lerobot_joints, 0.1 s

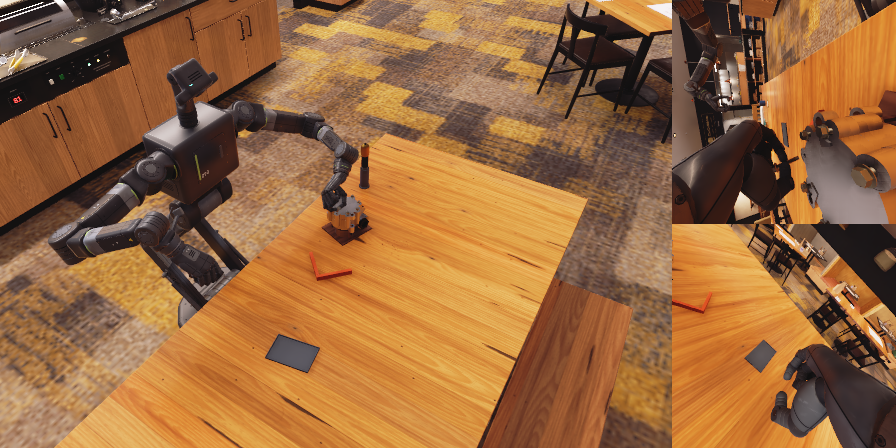R joints 60 85 -36 109 92 -75 4, 427 -403 303, 0 0 -100, 94 34 0, 9, tips 18 30 107, 18 64 108, 7 44 74, -10 40 66, -21 39 60. L joints 47 56 -44 100 110 -59 -114, 498 181 163, 64 -37 -67, 50 86 0, 0, tips 18 -37 107, 20 -53 108, 7 -45 63, -10 -43 56, -22 -42 51. Torso joints 279. Base. Camera 1269 -990 1383, -41 61 -67, 84 54 -2
{"right_j1.pos": 59.9, "right_j2.pos": 84.6, "right_j3.pos": -35.7, "right_j4.pos": 109.3, "right_j5.pos": 91.8, "right_j6.pos": -74.6, "right_j7.pos": 4.0, "right_grip.pos": 9, "right_thumb_x.pos": 17.7, "right_thumb_y.pos": 29.9, "right_thumb_z.pos": 106.7, "right_index_x.pos": 18.2, "right_index_y.pos": 63.6, "right_index_z.pos": 107.7, "right_middle_x.pos": 6.7, "right_middle_y.pos": 43.6, "right_middle_z.pos": 74.1, "right_ring_x.pos": -10.2, "right_ring_y.pos": 40.0, "right_ring_z.pos": 65.8, "right_little_x.pos": -21.4, "right_little_y.pos": 39.4, "right_little_z.pos": 59.7, "left_j1.pos": 47.0, "left_j2.pos": 55.5, "left_j3.pos": -44.1, "left_j4.pos": 100.1, "left_j5.pos": 109.6, "left_j6.pos": -58.5, "left_j7.pos": -113.7, "left_grip.pos": 0, "left_thumb_x.pos": 18.2, "left_thumb_y.pos": -37.4, "left_thumb_z.pos": 106.6, "left_index_x.pos": 19.8, "left_index_y.pos": -52.6, "left_index_z.pos": 107.7, "left_middle_x.pos": 6.7, "left_middle_y.pos": -45.0, "left_middle_z.pos": 63.1, "left_ring_x.pos": -9.8, "left_ring_y.pos": -42.8, "left_ring_z.pos": 55.8, "left_little_x.pos": -21.9, "left_little_y.pos": -41.5, "left_little_z.pos": 51.0, "t1.pos": 278.6, "forward.pos": 0.0, "left.pos": 0.0, "turn_left.pos": 0.0}

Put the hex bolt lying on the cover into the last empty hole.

{"right_j1.pos": 59.9, "right_j2.pos": 84.6, "right_j3.pos": -35.7, "right_j4.pos": 109.3, "right_j5.pos": 91.8, "right_j6.pos": -74.6, "right_j7.pos": 4.0, "right_grip.pos": 9, "right_thumb_x.pos": 17.7, "right_thumb_y.pos": 29.0, "right_thumb_z.pos": 106.7, "right_index_x.pos": 18.3, "right_index_y.pos": 63.7, "right_index_z.pos": 107.6, "right_middle_x.pos": 6.7, "right_middle_y.pos": 43.7, "right_middle_z.pos": 74.2, "right_ring_x.pos": -10.3, "right_ring_y.pos": 39.9, "right_ring_z.pos": 65.1, "right_little_x.pos": -21.3, "right_little_y.pos": 39.4, "right_little_z.pos": 59.7, "left_j1.pos": 45.7, "left_j2.pos": 56.1, "left_j3.pos": -44.0, "left_j4.pos": 99.1, "left_j5.pos": 113.5, "left_j6.pos": -57.1, "left_j7.pos": -118.0, "left_grip.pos": 0, "left_thumb_x.pos": 18.6, "left_thumb_y.pos": -41.2, "left_thumb_z.pos": 105.1, "left_index_x.pos": 20.4, "left_index_y.pos": -47.7, "left_index_z.pos": 104.5, "left_middle_x.pos": 6.7, "left_middle_y.pos": -45.1, "left_middle_z.pos": 63.1, "left_ring_x.pos": -9.9, "left_ring_y.pos": -43.1, "left_ring_z.pos": 55.7, "left_little_x.pos": -21.3, "left_little_y.pos": -40.7, "left_little_z.pos": 51.3, "t1.pos": 278.7, "forward.pos": 0.0, "left.pos": -0.1, "turn_left.pos": 0.0}
